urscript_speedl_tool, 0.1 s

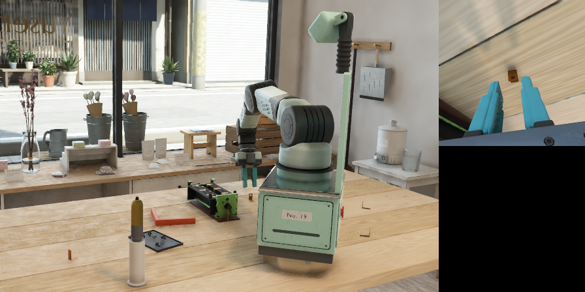R 135 564 2096, 8 94 -33, 97 0 22, 26. Camera 623, 1 20 98, 100 -3 0

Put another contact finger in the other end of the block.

speedl(in_tool([0.020, 0.003, 0.036, 0.00, 0.00, 0.00]), a=5)
rq_move(183)
